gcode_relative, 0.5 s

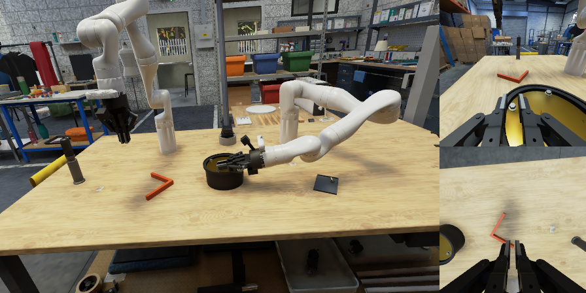R 491 -358 252, 0 0 -100, -7 -100 0, 8. L 460 -29 102, -10 -98 -18, -99 10 1, 19. Camera 1205 -25 501, -92 -2 -40, 1 100 -7

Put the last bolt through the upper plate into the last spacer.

T1 G91 G1 X0.0 Y0.0 Z0.0 A0.0 B0.0 C0.0 S9.0
T2 G91 G1 X29.7 Y12.5 Z18.9 A4.6 B-0.2 C4.5 S18.5
